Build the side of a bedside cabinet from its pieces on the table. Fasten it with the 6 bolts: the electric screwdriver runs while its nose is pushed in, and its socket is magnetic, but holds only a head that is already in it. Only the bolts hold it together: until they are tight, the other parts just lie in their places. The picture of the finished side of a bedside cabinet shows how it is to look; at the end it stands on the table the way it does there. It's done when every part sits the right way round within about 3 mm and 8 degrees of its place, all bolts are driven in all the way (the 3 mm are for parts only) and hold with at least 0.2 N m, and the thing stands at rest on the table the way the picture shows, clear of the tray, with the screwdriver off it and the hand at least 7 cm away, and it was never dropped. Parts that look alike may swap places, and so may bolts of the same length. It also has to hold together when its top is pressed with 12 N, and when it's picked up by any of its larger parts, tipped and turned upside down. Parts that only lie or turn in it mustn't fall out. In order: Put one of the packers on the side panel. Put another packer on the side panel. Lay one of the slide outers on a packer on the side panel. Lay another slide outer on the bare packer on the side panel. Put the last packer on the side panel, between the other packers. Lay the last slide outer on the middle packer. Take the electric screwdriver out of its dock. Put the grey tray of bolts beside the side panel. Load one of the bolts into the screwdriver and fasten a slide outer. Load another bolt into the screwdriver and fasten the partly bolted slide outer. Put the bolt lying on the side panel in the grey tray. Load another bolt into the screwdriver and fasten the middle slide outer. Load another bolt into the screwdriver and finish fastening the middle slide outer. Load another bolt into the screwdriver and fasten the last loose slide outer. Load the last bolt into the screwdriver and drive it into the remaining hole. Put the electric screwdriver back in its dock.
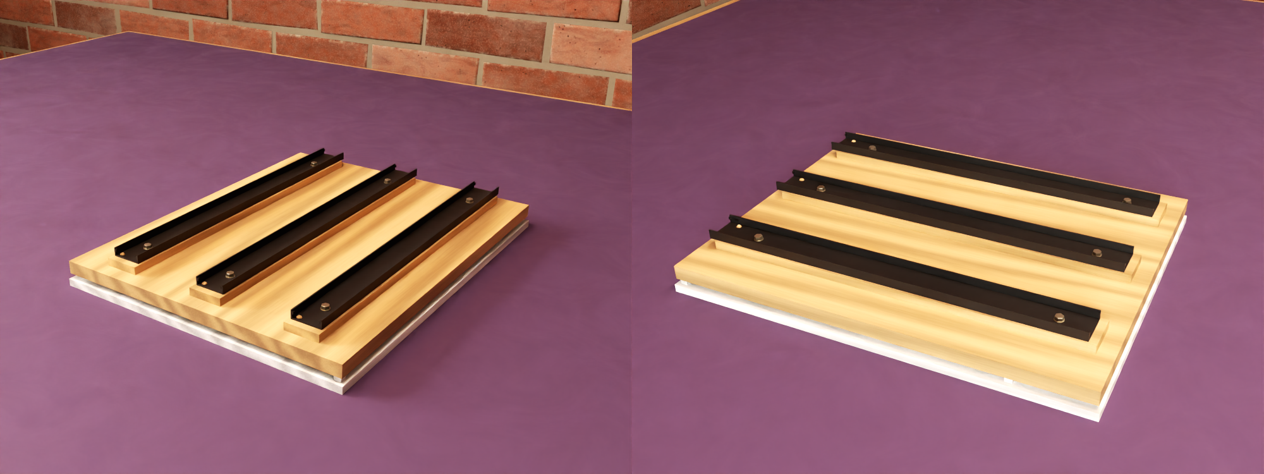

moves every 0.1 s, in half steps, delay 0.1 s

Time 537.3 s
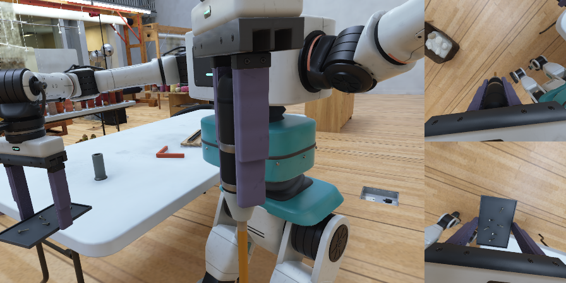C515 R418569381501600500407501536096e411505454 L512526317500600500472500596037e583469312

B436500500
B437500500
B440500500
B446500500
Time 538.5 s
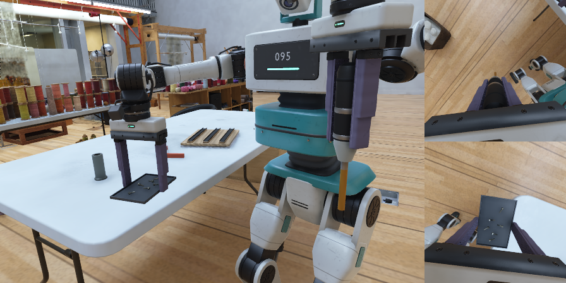C515 R456569415500600500407500536096e452505490 L551526351500600500471500596037e624469348

hold
hold
hold
hold
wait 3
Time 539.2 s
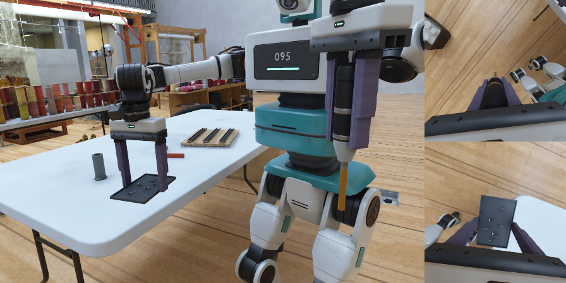C515 R457569415500600500407500536096e452505490 L551526351500600500471500596037e624469348

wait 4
R501494503 L499496502 B497500496
R497494510500502500500 L491496504500502500500 B489500487
R490492524500506500500 L479496508500506500500 B479500476
R486492538500508500500 L470494515499508502500 B468501464
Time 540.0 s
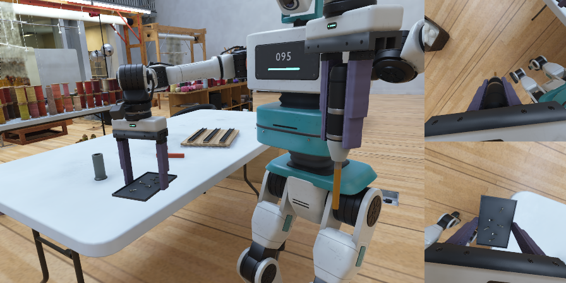C515 R457569422501600500408500540096e454505494 L548526354500600500475499597037e622468349

R488492544499508502500 L464494518499510502500 B459502454
R489492545499510502500 L465496519497510501500 B452503445
R491492541500508500500 L468496518500508500500 B446503438
R493494538501506498500 L472496518500506500500 B441503432
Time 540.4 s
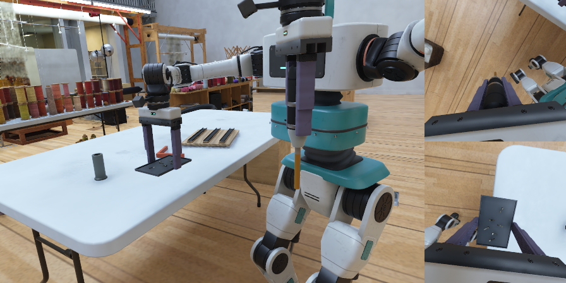C515 R464569461500600499419500559096e471505530 L538526375500600500497500600037e611466355

R497492531500506500500 L478496517499506502500 B437504427
R501492526500506500500 L485496514499506502500 B435505425
R502492515 L492496509 B434505424
R501492505 B435505425
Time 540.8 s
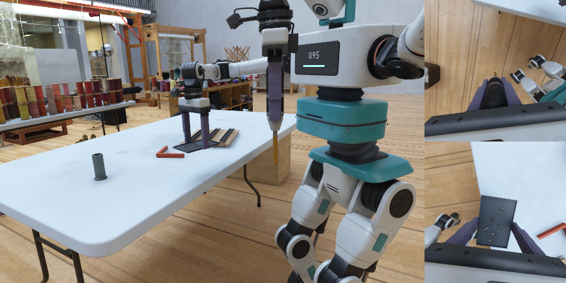C515 R488569510500600499438501578096e511505574 L536526407500600500524500597037e601464369

B438504428
R501494491 L506498494 B442504433
R499494483502498501500 L508498486502498501500 B447503439
R494494475502496501500 L511498478502496501500 B454502447
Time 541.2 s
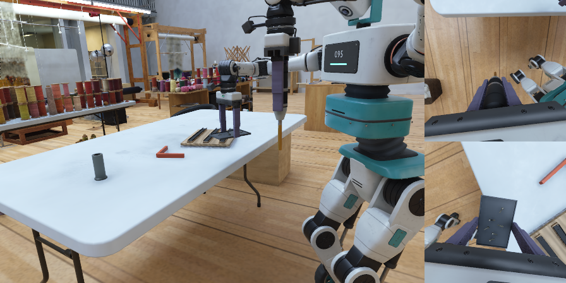C515 R520569544500600499456501590096e559505603 L546526433500600500545500590037e600464382

R490494470500494500500 L516498474500494500500 B462502456
R487494467500492500500 L518498471500492500500 B471501466
R486494461500492500500 L518498466501492498500 B481500477
R484494457500492500500 L519498465501492498500 B491500488
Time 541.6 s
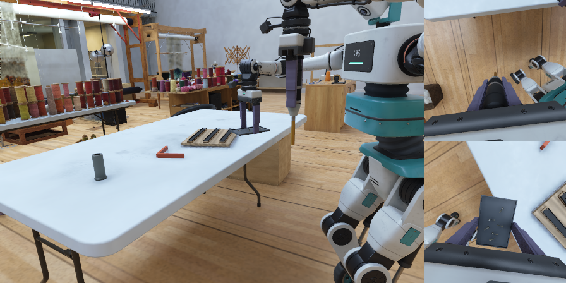C515 R540568553500600500463500593096e587506610 L557525441499600500551500586037e605466386

R482496456500490500500 L518500462500490500500e532508475
R486494461500492500500 L518500466500490500500
R492492474500494500500 L515496479
R497492489 L510494492500498500500
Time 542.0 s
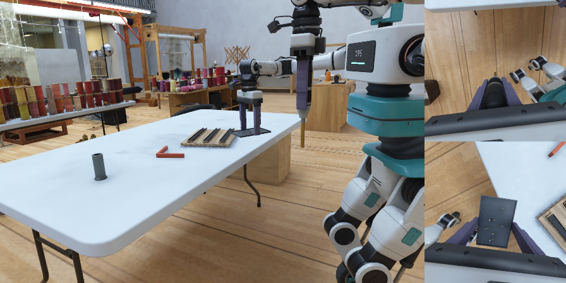C515 R538569546501600500458501591096e587506604 L561526434500600501546500589037e611468382

R499494497 L504496498
hold
hold
hold
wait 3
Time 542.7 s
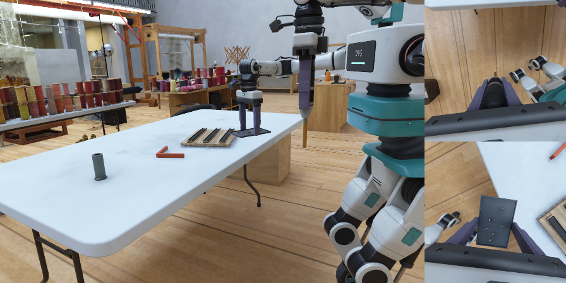C515 R538569545500600499458501591096e586506602 L562526434500600501546500589037e612469381

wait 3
B501500499
R502494504 L500496504 B504500493
R506494513500504500500 L494496510500504500500 B509500484
R508494526500506500500 L488498521500506500500 B514500475
R511496532500506500500 L483498527500506500500 B520499466
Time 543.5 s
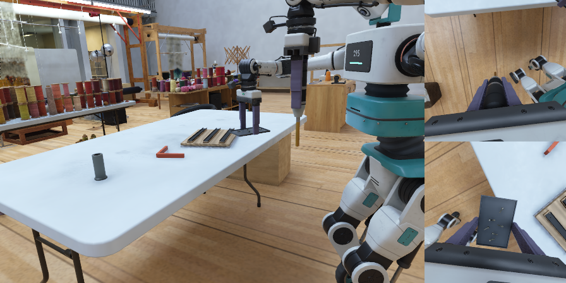C515 R538568551500600500462500593096e587506605 L556526439500600501550500586037e607469383

R514496532500508500500 L484498530500508500500 B525499458
R514494532500508500500 L484498530500508500500 B529499450
R516494528498506499500 L488498528500508500500 B532498443
R518494525498506499500 L492496525500506500500 B536498437
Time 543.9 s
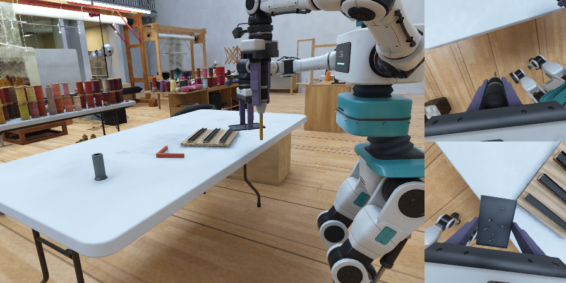C515 R537568576500600500481500598096e595506620 L533526462500600501566499575037e577467397

R517494522500506500500 L494496525499506502500 B539498432
R514494515501506498500 L495496520 B541497428
R513494513 L497496517502504501500 B543497424
R514494511500504500500 L500496516502504501500 B545497422
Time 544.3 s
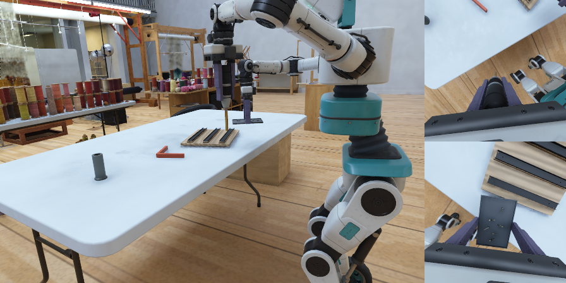C515 R543568607501600499507501600096e608506637 L509526499500600500583500556037e538465425

R512494507 L501498510500504500500 B545497421
R507494504 L501496505 B545496421
B545496422
R500494500 B544497424
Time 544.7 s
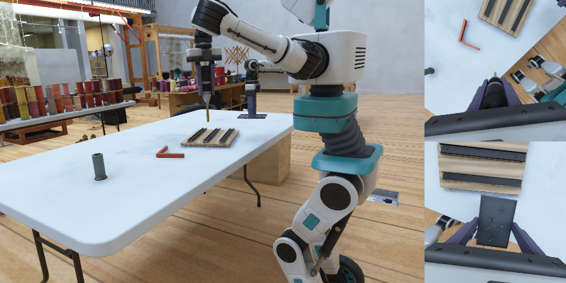C515 R554569638500600499533501595096e625506650 L493526542500600501595499532037e502465463

R495494497 L500498493 B541497427
R491492495500498500500 L498498487502498501500 B538498432
R488492493500496500500 L499496486502496501500 B536498437
R484492492502496501500 L497496482500494500500 B533498443
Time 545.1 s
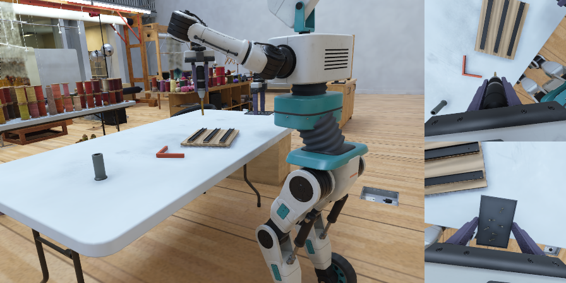C515 R567569661500600499552501586096e640506658 L487526579500600501599500511037e479465502

R480494495502496501500 L494496480500494500500 B529498450
R478494494500494500500 L493496477500494500500 B524499458
R474492493500494500500 L490496473500494500500 B519500466
R468492490500494500500 L487496471500494500500 B514500474
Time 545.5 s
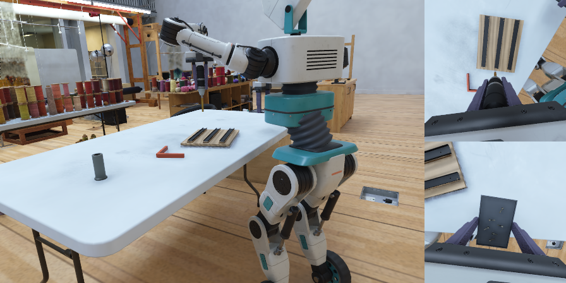C515 R574569675500600499561501580096e648506662 L487526602500600500600500501037e467466529

R467492492502492501500 L485496470500494500500 B509500483
R467492492502492501500 L486496468502492501500 B504500493
R466492494500492500500 L486496468502492501500e496504467
R472492492500494500500 L489496472500494500500
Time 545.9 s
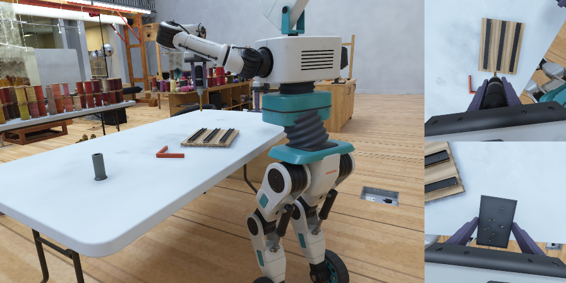C515 R571569677500600499559501580096e645506663 L484526603500600501600500502037e463469534

R483492497502496501500 L493496484
R494494499 L499498495500498500500
hold
L499496497
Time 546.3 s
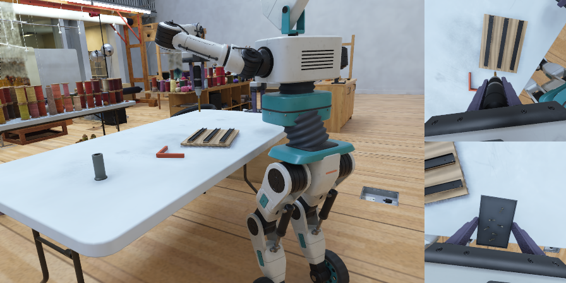C515 R567569676499600499557501582096e641506663 L483526600500600501600500505037e462469530

hold
hold
R500494500
hold
R501494498
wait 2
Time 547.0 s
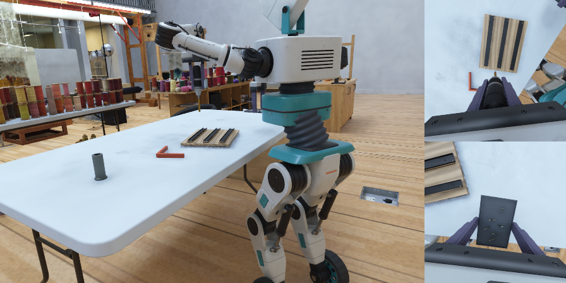C515 R567569676499600499557501582096e641506663 L483526600500600501600500505037e462469530

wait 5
R500496500
R500504500
R502516501
R504528505
R505540508
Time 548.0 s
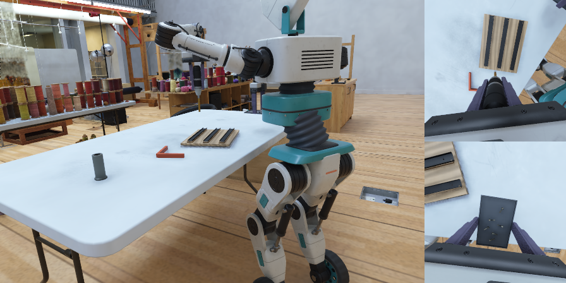C515 R567571677499600499557501582096e641507663 L483526600500600501600500505037e462469530

R502548508
R501550505
R502546504
R502542501
